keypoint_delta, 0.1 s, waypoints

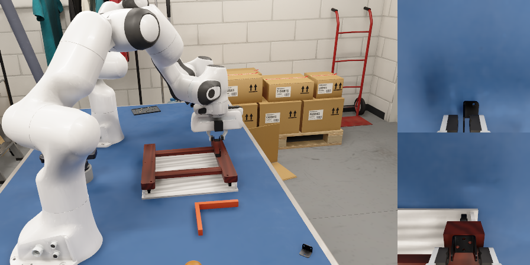R 55 545 1272, 0 100 0, 99 0 11, 31. L 19 593 1714, 0 100 0, -6 0 100, 12. Camera 618, -1 38 93, 100 3 0

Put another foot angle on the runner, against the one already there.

R500500500500500500500500500 L500505500501499499500499499
